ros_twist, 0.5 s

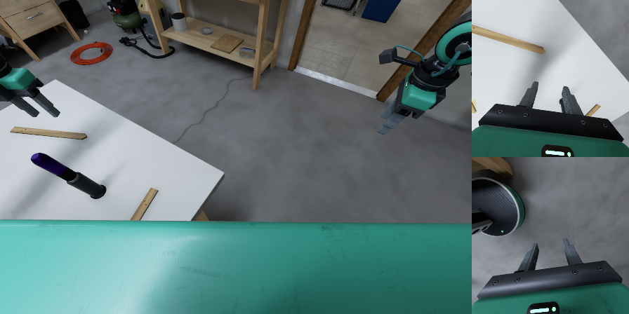R 459 -391 203, 0 0 -100, 87 -50 0, 50. L 497 547 192, 0 0 -100, 0 -100 0, 50. Base. Camera 122 1 573, 52 0 -85, 1 -100 0

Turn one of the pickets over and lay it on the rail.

right_twist: {linear: {x: 0.000, y: 0.001, z: 0.000}, angular: {x: 0.00, y: 0.00, z: 0.00}}
right_gripper: {position: 0.050}
left_twist: {linear: {x: 0.048, y: 0.195, z: -0.108}, angular: {x: -0.01, y: 0.00, z: 1.24}}
left_gripper: {position: 0.050}
cmd_vel: {linear: {x: 0.000, y: 0.000}, angular: {z: 0.000}}
